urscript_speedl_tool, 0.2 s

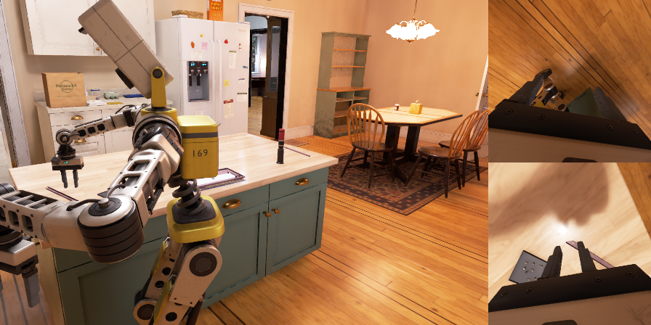R -727 530 1333, 0 100 0, -98 0 -21, 30. L -470 479 586, -1 100 0, -94 -1 34, 97. Base. Camera 620, 1 30 95, 100 -2 0

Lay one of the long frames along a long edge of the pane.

speedl(in_tool([-0.087, 0.030, 0.039, 0.00, 0.00, -1.60]), a=5) # right
rq_move(186) # right
speedl(in_tool([0.000, 0.000, 0.000, 0.00, 0.00, 0.00]), a=5) # left
rq_move(30) # left
set_base([0.000, 0.000, 0.00])
